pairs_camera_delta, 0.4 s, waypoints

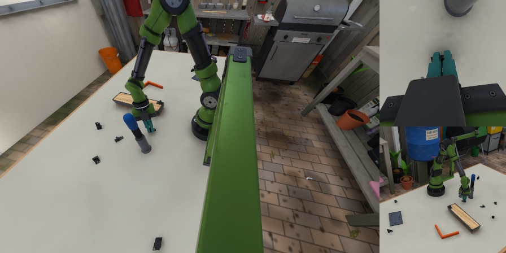R -199 11 636, 9 79 61, -94 27 -22, 7. Camera 540, 0 -62 -78

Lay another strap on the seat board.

position x=-109 y=-107 z=+21 rotation rx=+1.2 ry=+10.9 rz=+14.3 grip=-6
